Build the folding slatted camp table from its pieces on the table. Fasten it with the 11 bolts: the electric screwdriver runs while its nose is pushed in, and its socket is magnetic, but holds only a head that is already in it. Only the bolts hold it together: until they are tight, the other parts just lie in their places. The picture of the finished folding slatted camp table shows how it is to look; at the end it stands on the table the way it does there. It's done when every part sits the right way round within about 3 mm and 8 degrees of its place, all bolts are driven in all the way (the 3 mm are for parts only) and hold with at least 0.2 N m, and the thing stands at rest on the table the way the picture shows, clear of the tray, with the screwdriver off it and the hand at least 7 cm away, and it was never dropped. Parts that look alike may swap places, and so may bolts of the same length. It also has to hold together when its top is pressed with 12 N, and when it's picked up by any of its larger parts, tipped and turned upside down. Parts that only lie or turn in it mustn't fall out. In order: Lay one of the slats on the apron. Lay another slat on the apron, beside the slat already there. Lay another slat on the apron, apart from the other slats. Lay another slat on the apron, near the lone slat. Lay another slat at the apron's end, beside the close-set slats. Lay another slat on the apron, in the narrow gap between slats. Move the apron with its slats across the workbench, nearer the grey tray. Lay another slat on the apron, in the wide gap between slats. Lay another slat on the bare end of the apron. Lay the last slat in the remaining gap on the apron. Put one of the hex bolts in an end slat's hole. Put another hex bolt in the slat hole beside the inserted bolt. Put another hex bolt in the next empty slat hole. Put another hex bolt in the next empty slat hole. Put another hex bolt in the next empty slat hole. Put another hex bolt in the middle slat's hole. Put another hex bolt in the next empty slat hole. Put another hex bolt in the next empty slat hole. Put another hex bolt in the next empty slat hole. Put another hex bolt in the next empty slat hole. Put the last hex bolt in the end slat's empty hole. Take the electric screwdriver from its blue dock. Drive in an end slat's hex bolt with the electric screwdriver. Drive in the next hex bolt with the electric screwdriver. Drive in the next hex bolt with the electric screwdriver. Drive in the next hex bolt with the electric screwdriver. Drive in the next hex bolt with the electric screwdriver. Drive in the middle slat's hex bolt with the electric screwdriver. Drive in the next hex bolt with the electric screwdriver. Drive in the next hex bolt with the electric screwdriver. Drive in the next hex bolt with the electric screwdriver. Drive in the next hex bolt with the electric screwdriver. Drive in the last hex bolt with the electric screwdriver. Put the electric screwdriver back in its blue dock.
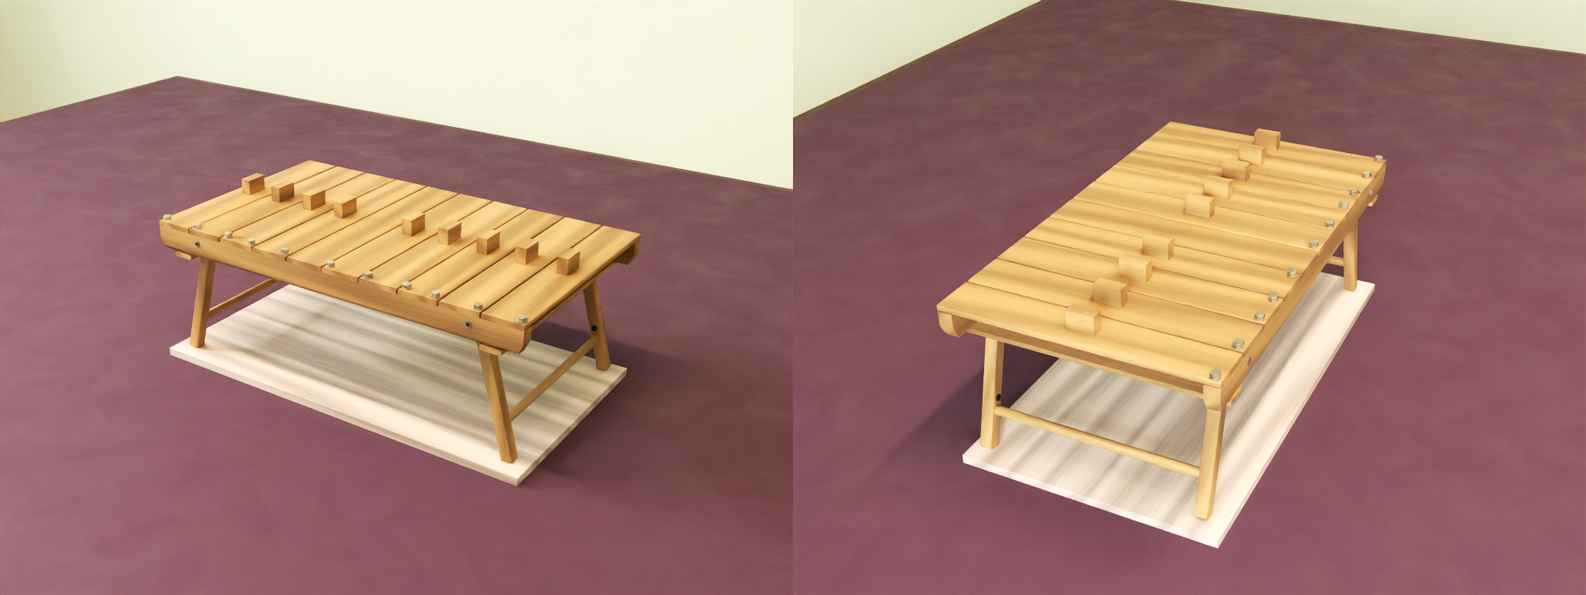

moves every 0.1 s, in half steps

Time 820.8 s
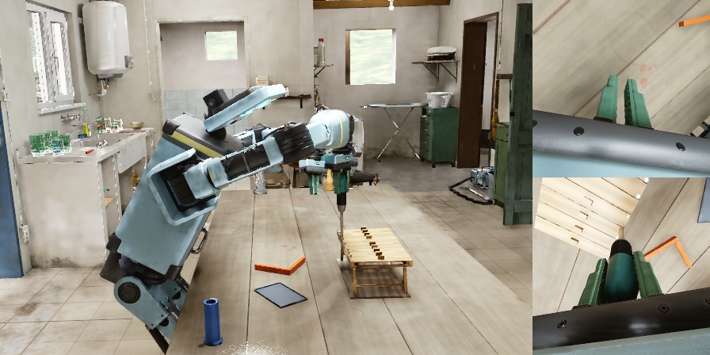C512 R558598654501600499424500435031e517547589 L542618733500594466423478440010e486568805

R499508502
R499502502
hold
R499508502
R499512502
